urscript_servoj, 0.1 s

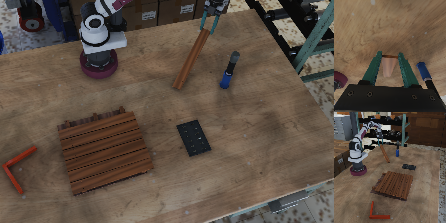R joints -91 57 51 -38 97 109, 31 503 129, 15 -16 -98, 72 69 -1, 41. Camera 1003 -117 1210, -47 24 -85, 32 94 8
servoj([-1.5799, 1.0013, 0.8919, -0.6678, 1.6979, 1.9037])
rq_move(123)

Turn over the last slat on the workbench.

servoj([-1.5985, 1.1088, 0.8192, -0.6358, 1.6388, 1.9508])
rq_move(133)
